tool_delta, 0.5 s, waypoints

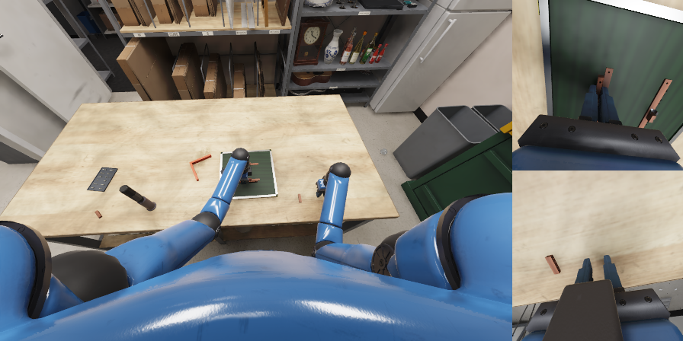R 331 803 347, 0 100 0, 100 0 1, 24. L -68 820 431, 0 100 -1, -7 1 100, 9. Base. Camera 848, 0 86 52, 100 0 0

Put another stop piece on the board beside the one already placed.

R501500500500500500500 L501502503499500500491 B500500500
